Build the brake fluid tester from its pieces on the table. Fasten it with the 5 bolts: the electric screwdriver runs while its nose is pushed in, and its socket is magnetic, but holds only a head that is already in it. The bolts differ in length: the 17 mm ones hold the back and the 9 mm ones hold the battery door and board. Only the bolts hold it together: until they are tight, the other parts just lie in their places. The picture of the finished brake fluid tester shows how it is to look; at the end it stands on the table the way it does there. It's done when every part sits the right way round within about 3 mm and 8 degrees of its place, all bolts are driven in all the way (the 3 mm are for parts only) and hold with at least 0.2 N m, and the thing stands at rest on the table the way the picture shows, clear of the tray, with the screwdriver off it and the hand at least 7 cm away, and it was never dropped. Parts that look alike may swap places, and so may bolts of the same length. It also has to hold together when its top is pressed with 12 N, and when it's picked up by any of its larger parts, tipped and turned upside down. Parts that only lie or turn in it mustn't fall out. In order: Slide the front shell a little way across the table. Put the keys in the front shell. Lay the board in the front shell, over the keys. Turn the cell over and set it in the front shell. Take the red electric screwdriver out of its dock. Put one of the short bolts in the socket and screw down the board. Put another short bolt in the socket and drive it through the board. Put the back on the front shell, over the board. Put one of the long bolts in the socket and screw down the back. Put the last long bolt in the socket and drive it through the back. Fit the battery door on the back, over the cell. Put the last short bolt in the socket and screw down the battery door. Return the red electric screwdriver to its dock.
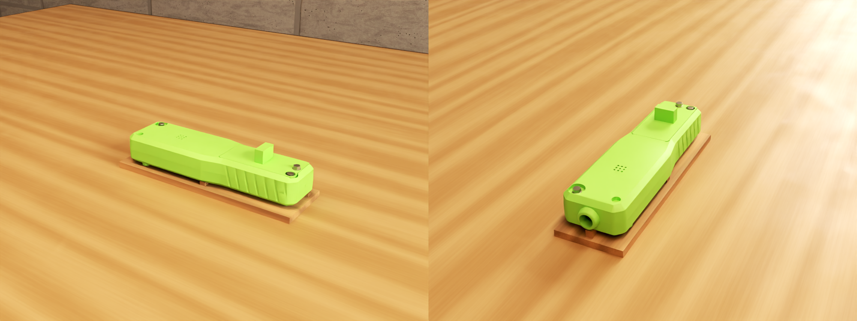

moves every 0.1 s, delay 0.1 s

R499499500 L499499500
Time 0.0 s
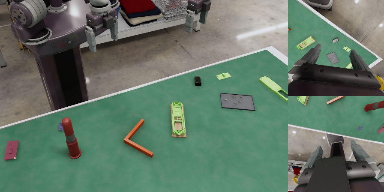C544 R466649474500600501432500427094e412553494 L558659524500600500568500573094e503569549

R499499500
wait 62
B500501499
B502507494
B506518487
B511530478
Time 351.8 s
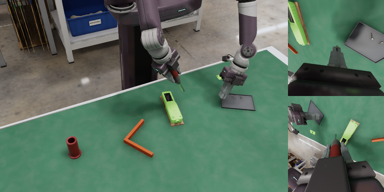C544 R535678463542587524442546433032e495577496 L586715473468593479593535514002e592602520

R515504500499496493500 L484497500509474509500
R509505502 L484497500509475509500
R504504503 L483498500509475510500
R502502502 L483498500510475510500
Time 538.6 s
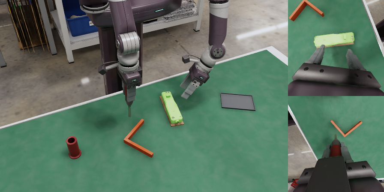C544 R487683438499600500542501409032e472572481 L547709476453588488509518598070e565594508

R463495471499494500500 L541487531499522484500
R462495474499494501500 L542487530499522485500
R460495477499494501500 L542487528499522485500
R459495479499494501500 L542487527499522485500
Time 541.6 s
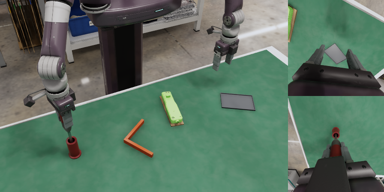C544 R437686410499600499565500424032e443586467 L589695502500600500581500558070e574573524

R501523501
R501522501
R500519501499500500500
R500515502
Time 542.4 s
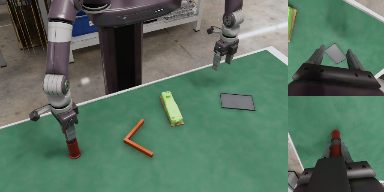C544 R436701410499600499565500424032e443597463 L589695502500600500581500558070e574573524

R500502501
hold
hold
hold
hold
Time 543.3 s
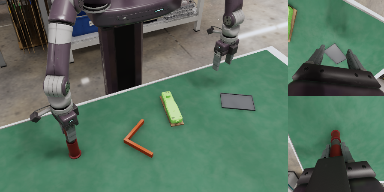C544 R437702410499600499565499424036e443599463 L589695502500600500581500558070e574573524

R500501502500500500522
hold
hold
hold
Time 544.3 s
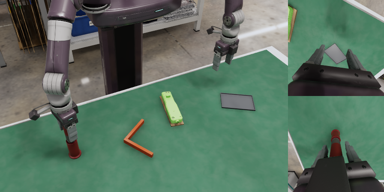C544 R436698410499600499565499424058e443596464 L589695502500600500581500558070e574573524

R500467502
R500467502
R499468501
R499474501
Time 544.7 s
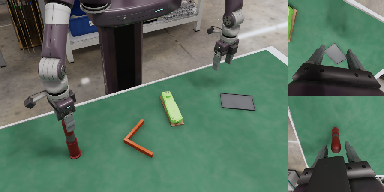C544 R436685410499600498565499424058e443587466 L589695502500600500581500558070e574573524

R500481501
R500489501
hold
hold
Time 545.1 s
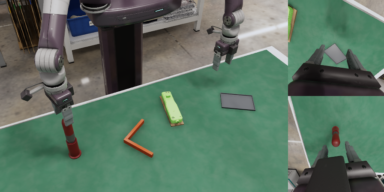C544 R436678410499600498565499424058e443582468 L589695502500600500581500558070e574573524

hold
hold
hold
hold
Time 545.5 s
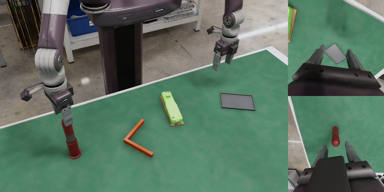C544 R436679410499600499565499424058e443582468 L589695502500600500581500558070e574573524

hold
hold
hold
hold
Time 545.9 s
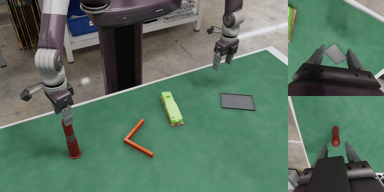C544 R436679410499600499565499424058e443582468 L589695502500600500581500558070e574573524

done
